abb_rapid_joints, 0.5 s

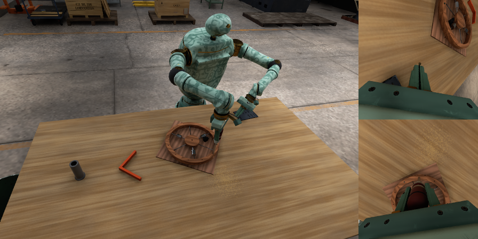R joints 115 37 -100 56 -113 104 -44, 671 -332 942, 9 5 -99, 50 -87 0, 35. L joints 93 34 -98 105 -104 47 12, 496 -1 814, 6 -63 -77, -69 -58 43, 2. Torso joints 213. Base. Camera 1128 -873 1631, -62 41 -66, 50 86 6
T_ROB_R: MoveAbsJ [114.7,36.9,-99.9,55.9,-112.6,103.9,-44.2], vmax, fine, tool0;
T_ROB_R: g_MoveTo 34.6;
T_ROB_L: MoveAbsJ [93.3,33.9,-97.8,105.4,-103.5,47.5,12.5], vmax, fine, tool0;
T_ROB_L: g_MoveTo 1.7;
Set_torso [212.9];
Set_base [0.0,0.0,0.0];

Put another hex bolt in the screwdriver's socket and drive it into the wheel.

T_ROB_R: MoveAbsJ [114.4,36.8,-99.8,55.5,-112.6,103.5,-44.2], vmax, fine, tool0;
T_ROB_R: g_MoveTo 24.7;
T_ROB_L: MoveAbsJ [75.9,31.8,-85.3,100.0,-85.5,29.0,-29.5], vmax, fine, tool0;
T_ROB_L: g_MoveTo 0.1;
